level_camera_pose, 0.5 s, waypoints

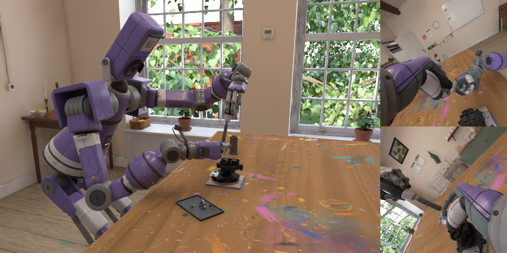R 126 328 1121, 58 10 81, 81 0 -58, 0, tips 18 39 106, 19 54 107, 7 45 63, -10 43 56. L 153 209 1151, -16 93 -33, 17 35 92, 22, tips 15 -28 124, 24 -67 125, 6 -63 125, -10 -43 56. Base. Camera 1256, 0 22 97, 100 1 0
R531582530558510581581500442000t500500500i500500500m500500500r500500500 L538552538484593467517535592022t500500500i500500500m500500500r500500500 B500500500

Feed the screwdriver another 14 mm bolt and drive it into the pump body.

Rt500505497i501494496r500499501 L537551536489596475490524597007t502480494i497516495m500507497
